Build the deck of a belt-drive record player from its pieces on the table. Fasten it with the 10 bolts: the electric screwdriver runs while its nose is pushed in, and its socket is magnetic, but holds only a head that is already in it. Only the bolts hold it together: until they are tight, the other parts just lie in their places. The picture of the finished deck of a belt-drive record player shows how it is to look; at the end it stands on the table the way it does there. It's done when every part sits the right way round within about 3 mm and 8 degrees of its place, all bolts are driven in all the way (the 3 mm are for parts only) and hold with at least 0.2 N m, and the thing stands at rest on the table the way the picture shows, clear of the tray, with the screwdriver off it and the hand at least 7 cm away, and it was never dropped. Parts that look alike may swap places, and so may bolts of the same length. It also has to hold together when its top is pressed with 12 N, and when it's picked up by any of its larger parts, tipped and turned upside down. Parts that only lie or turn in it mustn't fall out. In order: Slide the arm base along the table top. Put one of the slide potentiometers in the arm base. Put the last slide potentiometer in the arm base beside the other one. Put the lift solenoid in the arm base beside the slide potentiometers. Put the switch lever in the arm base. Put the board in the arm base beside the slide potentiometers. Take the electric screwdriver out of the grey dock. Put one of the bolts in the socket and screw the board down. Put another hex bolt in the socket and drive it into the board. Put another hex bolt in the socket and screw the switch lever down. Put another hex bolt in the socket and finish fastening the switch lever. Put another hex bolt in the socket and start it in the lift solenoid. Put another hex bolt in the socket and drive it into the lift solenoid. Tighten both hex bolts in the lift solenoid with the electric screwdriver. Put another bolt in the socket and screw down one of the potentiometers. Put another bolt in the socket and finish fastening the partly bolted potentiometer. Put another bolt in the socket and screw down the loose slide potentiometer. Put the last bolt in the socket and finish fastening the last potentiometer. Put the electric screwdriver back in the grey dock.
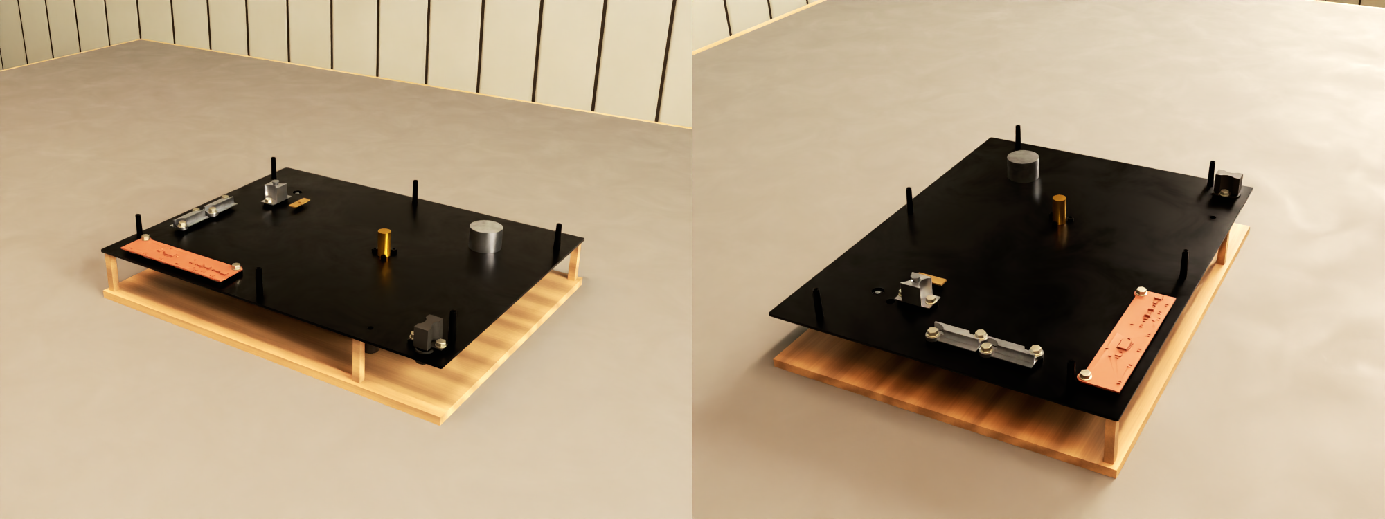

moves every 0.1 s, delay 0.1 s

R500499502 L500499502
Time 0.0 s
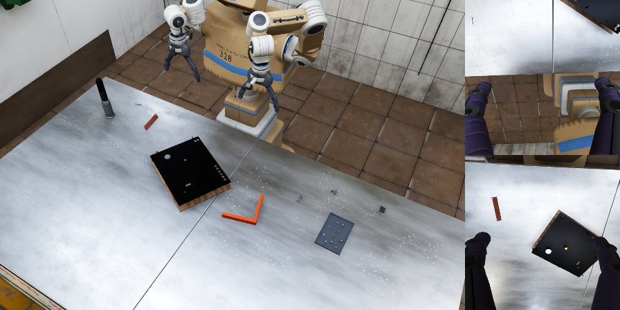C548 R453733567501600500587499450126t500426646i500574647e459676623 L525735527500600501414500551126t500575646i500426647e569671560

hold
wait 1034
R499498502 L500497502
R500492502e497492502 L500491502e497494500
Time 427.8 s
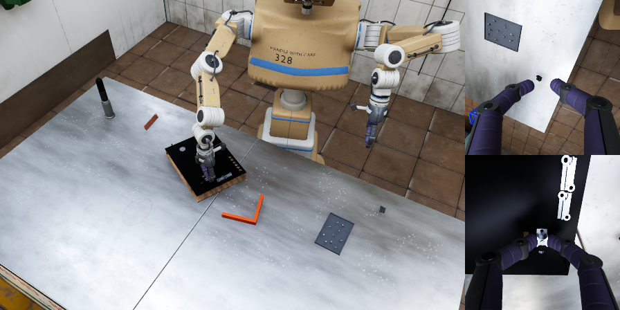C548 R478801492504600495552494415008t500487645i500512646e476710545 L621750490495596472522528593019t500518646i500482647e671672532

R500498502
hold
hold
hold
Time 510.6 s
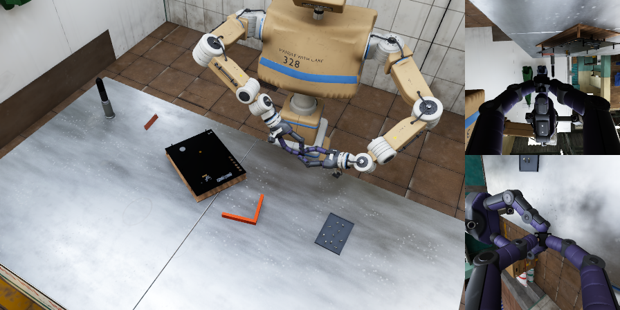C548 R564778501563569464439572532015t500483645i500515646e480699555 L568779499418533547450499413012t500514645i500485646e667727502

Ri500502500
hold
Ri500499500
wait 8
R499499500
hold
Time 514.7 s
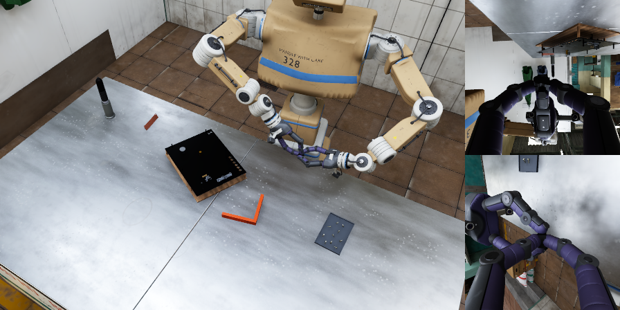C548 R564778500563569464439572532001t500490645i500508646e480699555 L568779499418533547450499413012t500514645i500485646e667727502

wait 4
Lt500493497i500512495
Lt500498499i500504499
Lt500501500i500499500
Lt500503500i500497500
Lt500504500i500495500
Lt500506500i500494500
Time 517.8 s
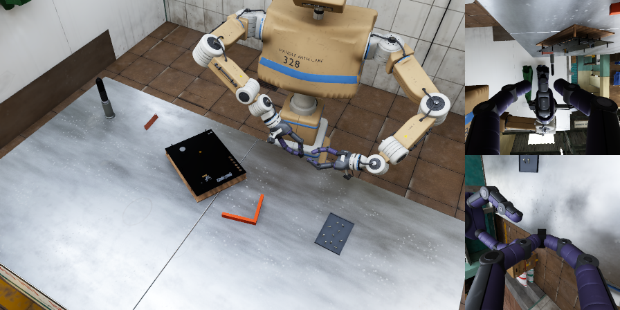C548 R564778500563569464439572532001t500490645i500508646e480699555 L577775494418533547450499413027t500522646i500478646e672723503

hold
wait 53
R498499503500500501500 L500498501499500499500
R492499506502500502500e499494502 L504495499497499496500
R483500511504502503500 L509491497495497493500e507480499
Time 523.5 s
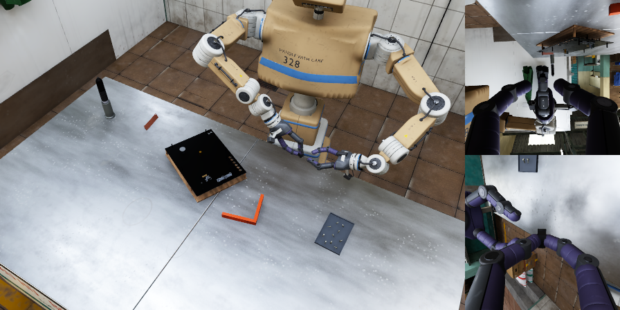C548 R562778501562570465438571533001t500490645i500508646e480698556 L578775494419536546451499413027t500522646i500478646e673722503

R474501517506503504500 L514486495492496488500
R466502523508504506500e481492514 L518482493489495485500
R461505526509505507500 L520483493488494482500
R458506526509506508500 L521481491488494481500
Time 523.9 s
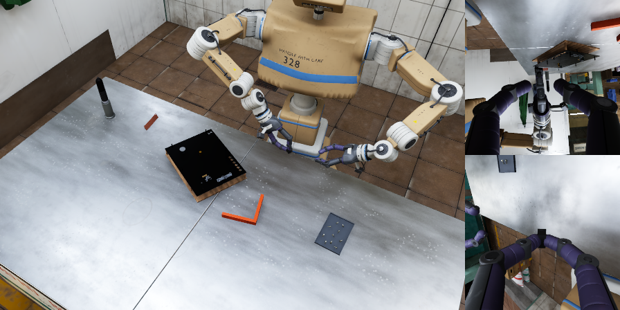C548 R549780510554578469435562544001t500490645i500508646e473694562 L585770490425557533457495410027t500522646i500478646e680709505

R458505525509506508500 L521480490487494481500
R460506524509505508500e483497515 L520482491488494481500
R460507524509505508500 L519481492488494481500
R459507524509506508500e485500516 L518480492487494481500
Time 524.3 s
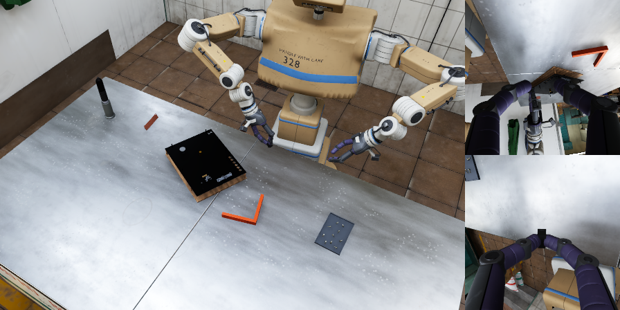C548 R531784521543587476433549557001t500490645i500508646e465691570 L594762485441580513464489408027t500522646i500478646e682695507

R459506525509506509500e484503517 L519480493487494480500
R459505525509506509500 L520480493487494480500
R459504525508507509500 L519480492487494481500
R457505526508507510500e486503518 L519482491487494481500
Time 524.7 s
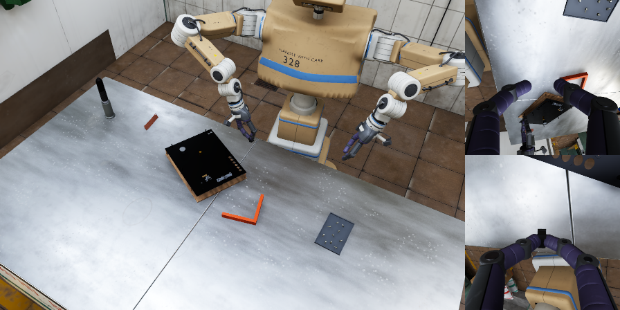C548 R513787532530594484435533568001t500491645i500508646e458691578 L603755481464593492468479408027t500522646i500478646e678683509

R458505526507507510500i500485493 L518484492488494482500
R458506526507507509500e488506517 L516486493490495484500
R460505523507507509500 L511489495493496488500e480480503
R461505522507506510500 L507493498495498492500
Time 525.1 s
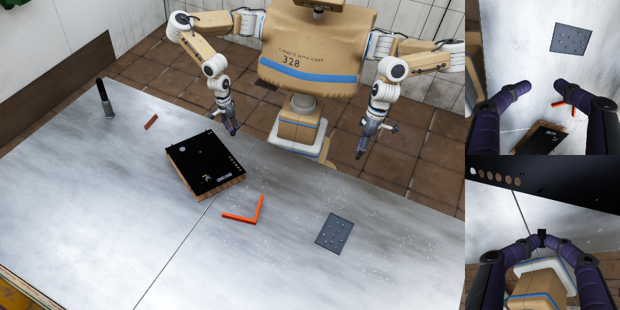C548 R495790543517598491439517577001t500491645i500508646e452693587 L610750477486596475470472409027t500522646i500478646e670673511

R460505523507507510500e492507513 L504497500
R461504524506507510500
R467507521505506509500
R474511517504504507500
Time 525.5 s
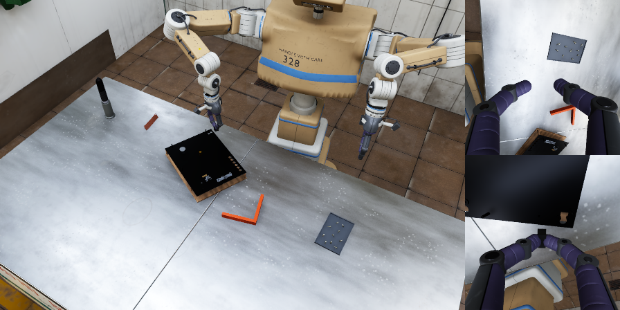C548 R479792553503600499445503584000t500491645i500508646e449696593 L611749476489596473469471409027t500522646i500478646e669671511

R485512509503502505500
R495511504501501502500
R500506501
hold
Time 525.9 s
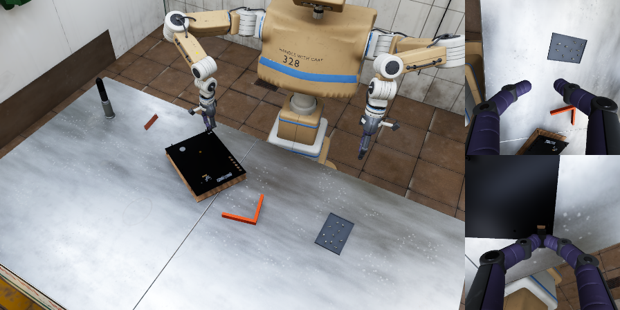C548 R474797556500600502447499585000t500491645i500508646e448698593 L611749476489596473469471409027t500522646i500478646e669672511

R501499500
Rt500510496
hold
hold
hold
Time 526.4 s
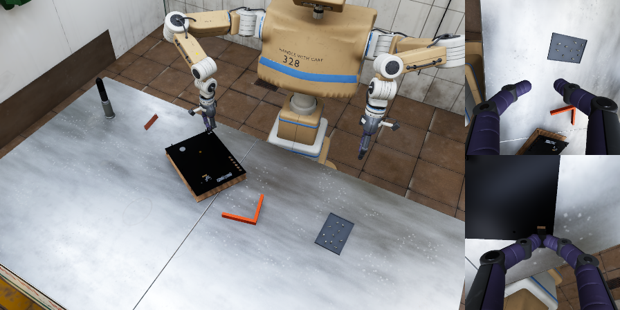C548 R475797556500600501447499585000t500491645i500508646e448699593 L611749476489596473469471409027t500522646i500478646e669671511

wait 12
Rt500510495
hold
hold
hold
hold
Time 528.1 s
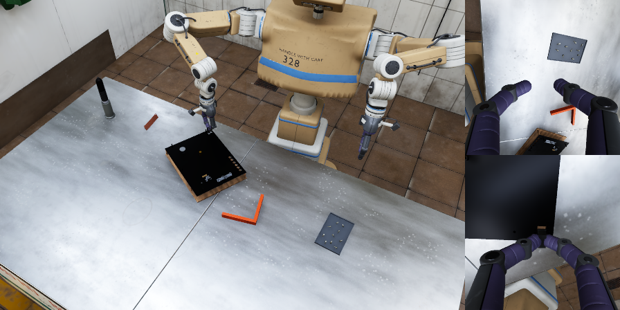C548 R475797556500600501447499585000t500491645i500508646e448699593 L611749476489596473469471409027t500522646i500478646e669672511

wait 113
R502500501501500501500
R504502500503500503500
hold
hold
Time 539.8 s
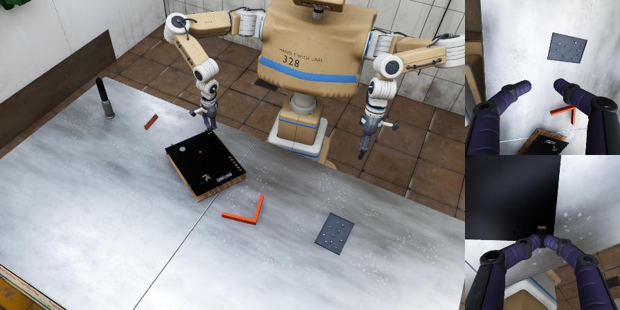C548 R475798555497600504447495585000t500491645i500508646e450698589 L611749476489596473469471409027t500522646i500478646e669671511

R501499502
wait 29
R501498501
hold
hold
hold
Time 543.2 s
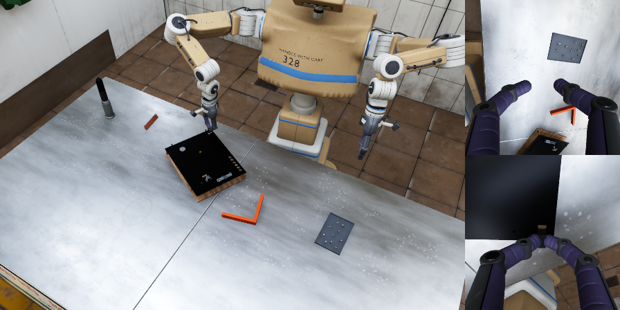C548 R475798556497600504447495585000t500491645i500508646e450698589 L611749476489596473469471409027t500522646i500478646e669671511

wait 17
R501500501
R501502501
hold
R501500501
hold
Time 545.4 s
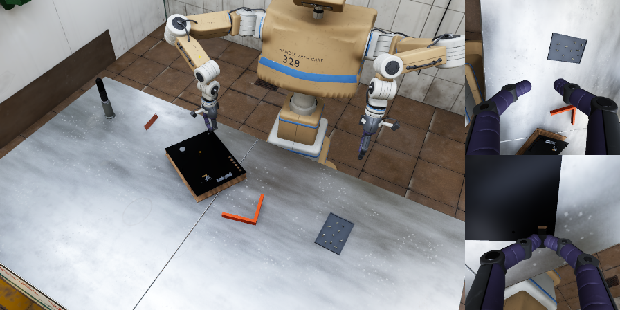C548 R476799556497600504447495585000t500491645i500508646e450699589 L611749476489596473469471409027t500522646i500478646e669671511

hold
R500498501
R499499501
R499499501
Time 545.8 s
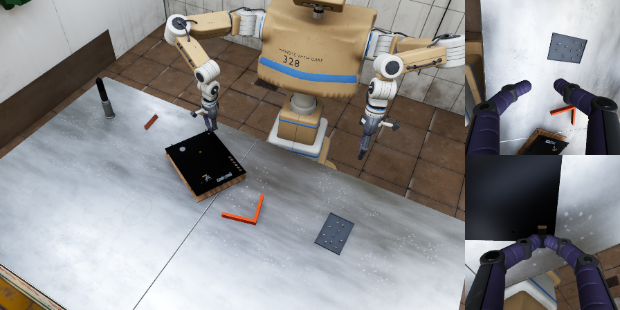C548 R475799556497600504447495585000t500491645i500508646e450699589 L611749476489596473469471409027t500522646i500478646e669671511

hold
hold
hold
R502499501
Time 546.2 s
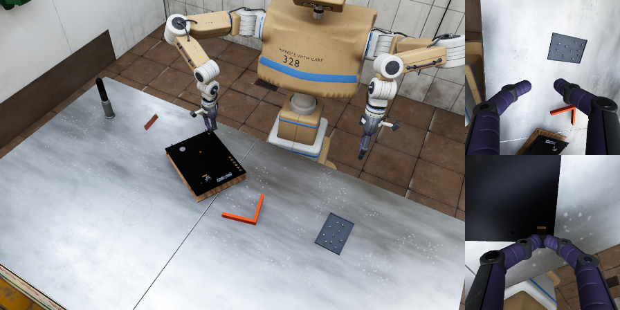C548 R475799556497600504447495585000t500491645i500508646e450699589 L611749476489596473469471409027t500522646i500478646e669672511

hold
R501499501
hold
R500499501
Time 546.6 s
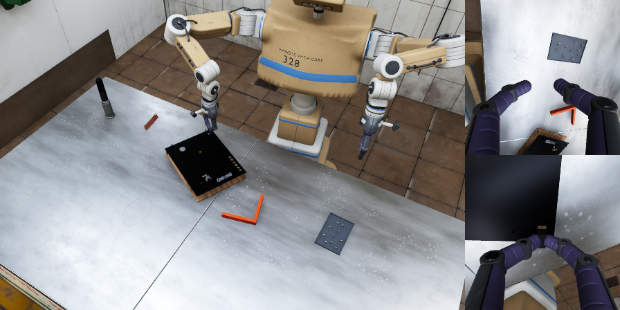C548 R475799556497600504447495585000t500491645i500508646e450699589 L611749476489596473469471409027t500522646i500478646e669672511

hold
hold
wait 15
R501500500
R501501500
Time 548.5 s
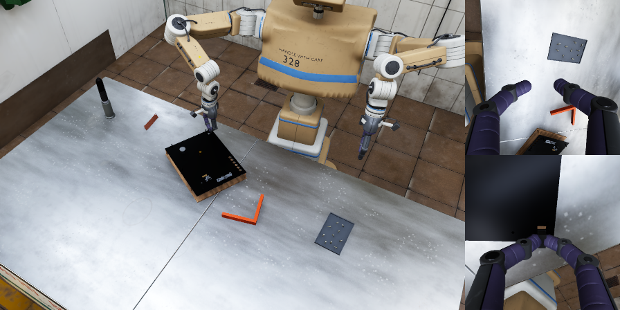C548 R475799556497600504447495585000t500491645i500508646e450699589 L611749476489596473469471409027t500522646i500478646e669671511

R501502501t500509496
R500503501e500507499
R500498501e501500499
R500498501
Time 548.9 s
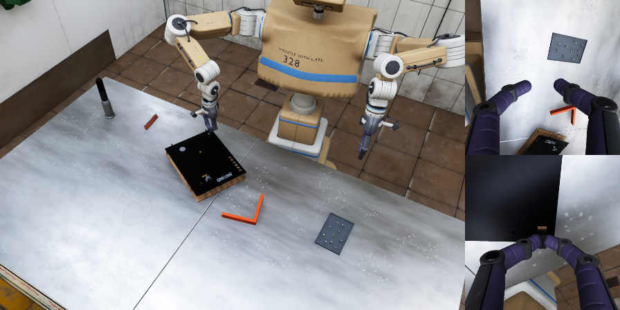C548 R476800556497600504447495585000t500491645i500508646e450700589 L611749476489596473469471409027t500522646i500478646e669672511

Ri500484493
hold
hold
hold
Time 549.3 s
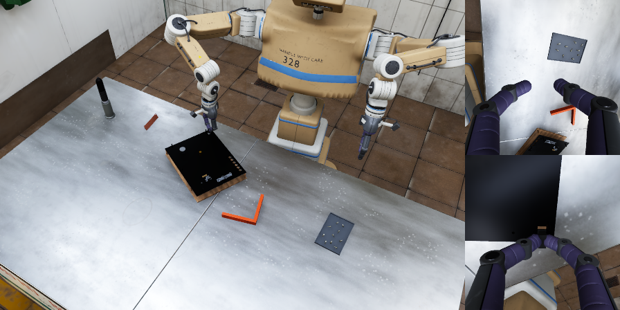C548 R475799556497600504447495585000t500491645i500508646e450699589 L611749476489596473469471409027t500522646i500478646e669672511

hold
hold
hold
hold
hold
hold
hold
hold
hold
hold
hold
hold
hold
hold
hold
hold
hold
hold
hold
hold
hold
hold
hold
hold
hold
hold
hold
hold
hold
hold
Ri500484492
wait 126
R501498501
hold
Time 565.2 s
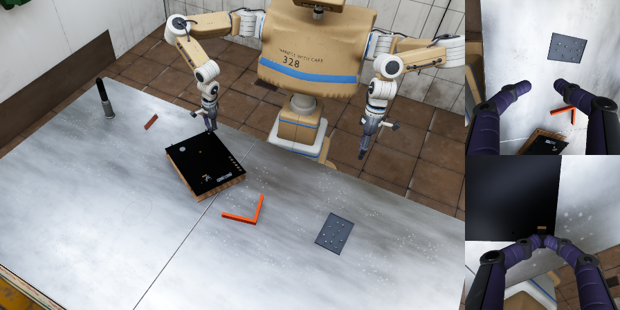C548 R475799556497600504447495585000t500491645i500508646e450699589 L611749476489596473469471409027t500522646i500478646e669672511

R500498501i500483492
R499498501500501501500
hold
Rt500509496
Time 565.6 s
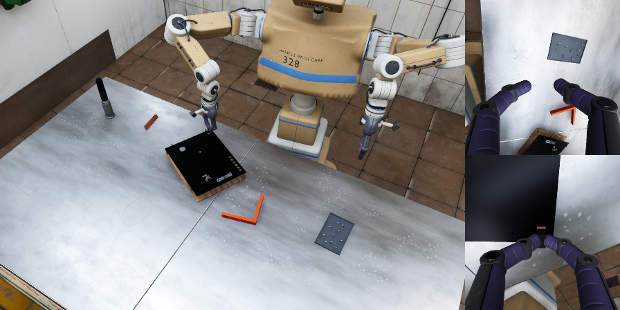C548 R475799556497600504448495585000t500491645i500507646e450699589 L611749476489596473469471409027t500522646i500478646e669672511

R501499501
R501500501i500484492
hold
R501499501
hold
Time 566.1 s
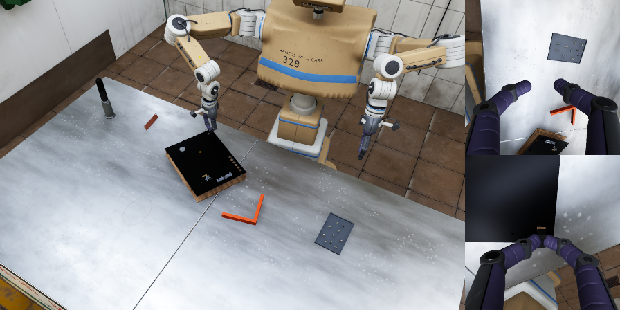C548 R475799556497600504448495585000t500491645i500507646e450699589 L611749476489596473469471409027t500522646i500478646e669672511

R500499501
R499499501
hold
hold
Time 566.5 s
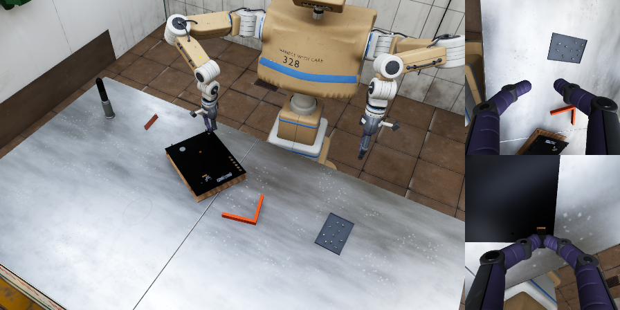C548 R475799556497600504448495585000t500491645i500507646e450699589 L611749476489596473469471409027t500522646i500478646e669672511

R501499501
hold
hold
R501499502
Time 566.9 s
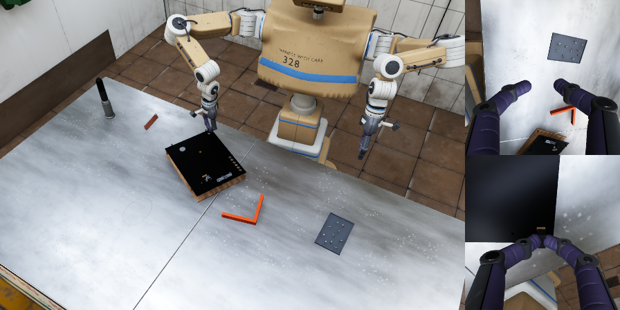C548 R475799556497600504448495585000t500491645i500507646e450699589 L611749476489596473469471409027t500522646i500478646e669672511

hold
R500500502
Re499506501
R500500501
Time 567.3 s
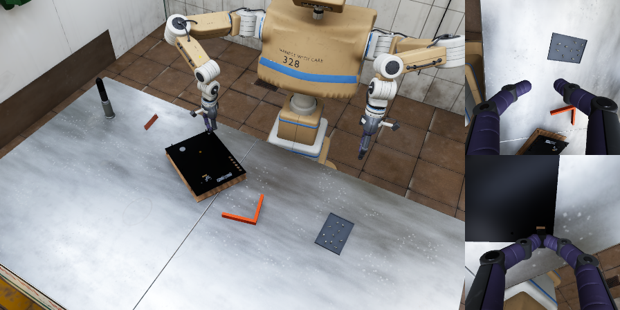C548 R475799556497600504448495585000t500491645i500507646e450700590 L611749476489596473469471409027t500522646i500478646e669672511

hold
R501500501
hold
hold
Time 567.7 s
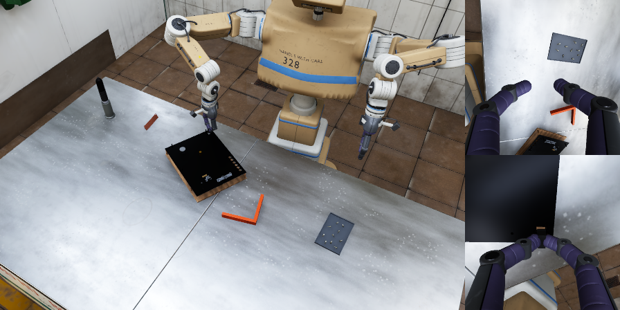C548 R475799556497600504448495585000t500491645i500507646e450700590 L611749476489596473469471409027t500522646i500478646e669672511

hold
hold
hold
hold
hold
hold
hold
hold
hold
hold
hold
hold
hold
hold
Ri500485493
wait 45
Rt500510496
hold
hold
hold
hold
hold
hold
hold
hold
hold
hold
hold
hold
hold
hold
hold
hold
hold
hold
hold
hold
hold
Ri500486494
hold
hold
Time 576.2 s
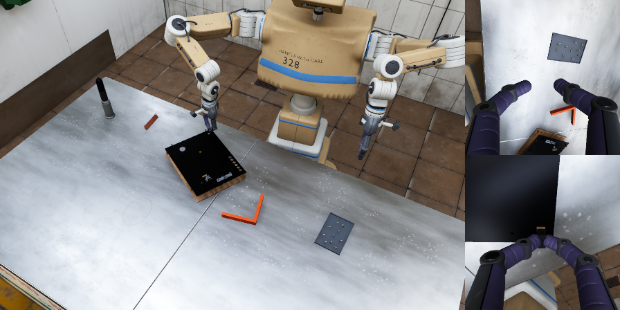C548 R475799556496600504448495585000t500491645i500507646e450700590 L611749476489596473469471409027t500522646i500478646e669672511

Ri500485493
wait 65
R501498501
R501497501
Rt500510495
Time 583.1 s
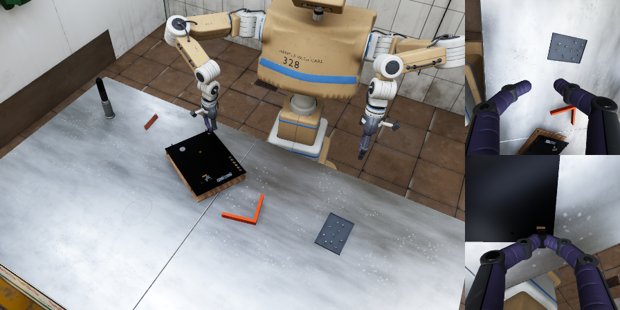C548 R475799556497600504448495585000t500491645i500508646e450700590 L611749476489596473469471409027t500522646i500478646e669672511

R500498501500500499500
R499498500
hold
hold
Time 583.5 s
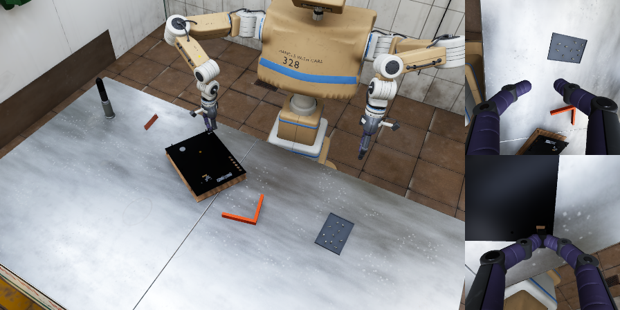C548 R475799556497600504448495585000t500491645i500508646e449700590 L611749476489596473469471409027t500522646i500478646e669672511

R501500501
hold
R500500502
hold
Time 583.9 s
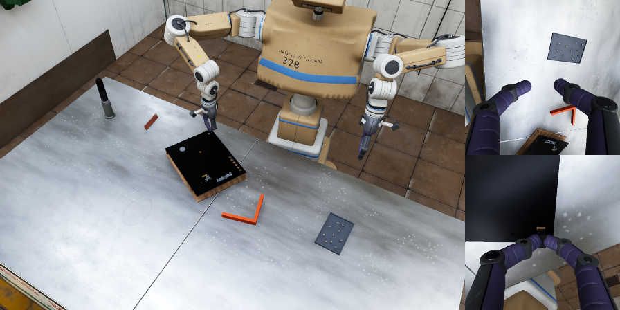C548 R475799556497600504448495585000t500491645i500508646e449700590 L611749476489596473469471409027t500522646i500478646e669672511

R500499502
R500499501
hold
R501500501
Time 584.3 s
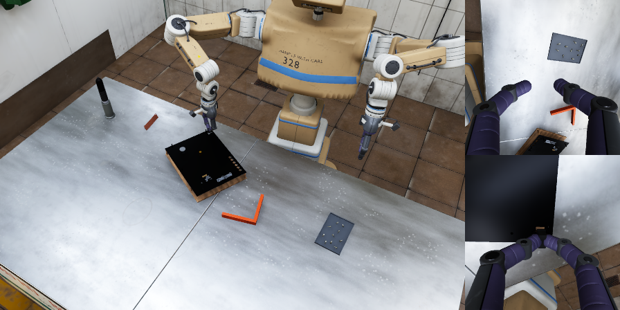C548 R475799556498600504448495585000t500491645i500508646e449700590 L611749476489596473469471409027t500522646i500478646e669672511

R502500501
R502500502
hold
hold
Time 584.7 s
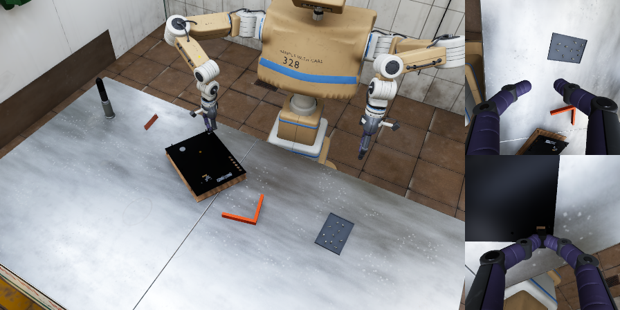C548 R475799556497600504448495585000t500491645i500508646e449701590 L611749476489596473469471409027t500522646i500478646e669672511

R500499501
R499500501
R499500500
R500501500
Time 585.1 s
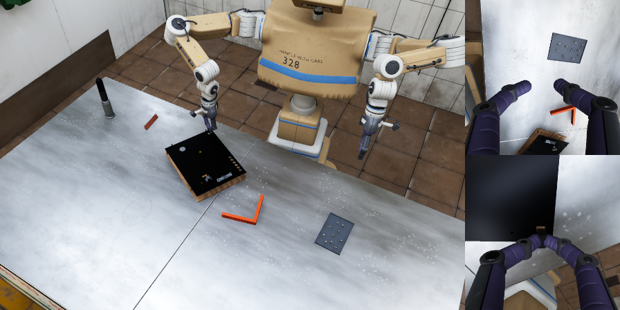C548 R475799556498600504448495585000t500491645i500508646e449701590 L611749476489596473469471409027t500522646i500478646e669672511

R501501501t500509496
hold
hold
hold
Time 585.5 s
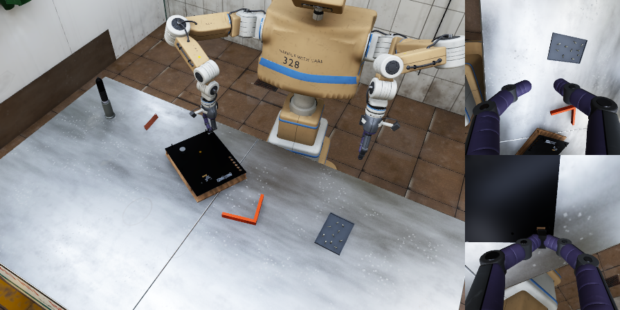C548 R475799556497600504448495585000t500491645i500507646e449701590 L611749476489596473469471409027t500522646i500478646e669672511

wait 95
Ri500484493
hold
hold
hold
hold
hold
hold
hold
hold
hold
hold
hold
hold
hold
hold
hold
hold
hold
hold
hold
hold
hold
hold
hold
hold
hold
hold
hold
hold
hold
hold
hold
hold
hold
hold
hold
hold
hold
hold
hold
hold
hold
hold
hold
hold
hold
hold
hold
hold
hold
hold
R500499501
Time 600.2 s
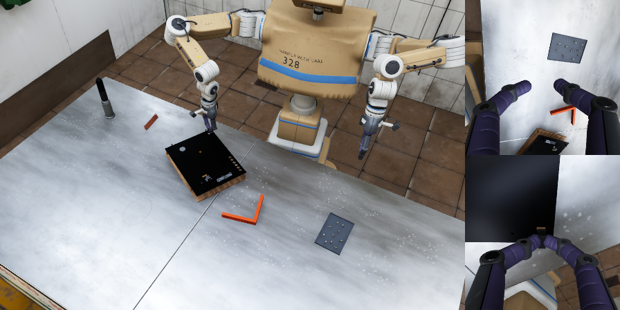C548 R475799556497600504448495585000t500491645i500507646e449701590 L611749476489596473469471409027t500522646i500478646e669672511

R500498501
hold
R501498501i500484492
hold
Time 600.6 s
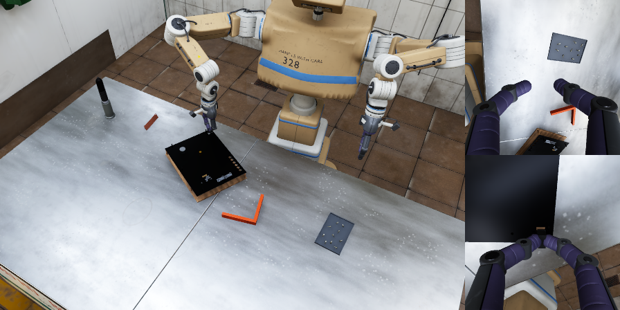C548 R475799556498600504448495585000t500491645i500507646e449701590 L611749476489596473469471409027t500522646i500478646e669672511

R501498501
R502498501
R502499501
hold
R500500501
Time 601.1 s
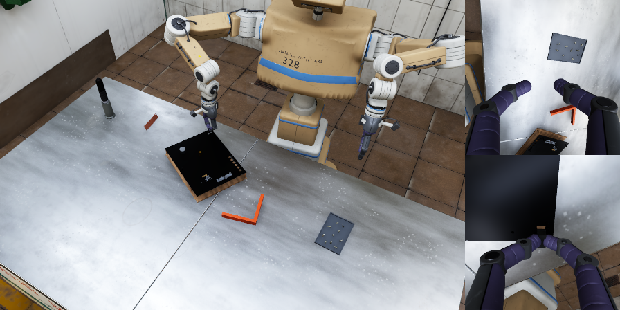C548 R475799556498600504448495585000t500491645i500507646e449701590 L611749476489596473469471409027t500522646i500478646e669672511

R499499501
R499499500
R500499500
R502499500
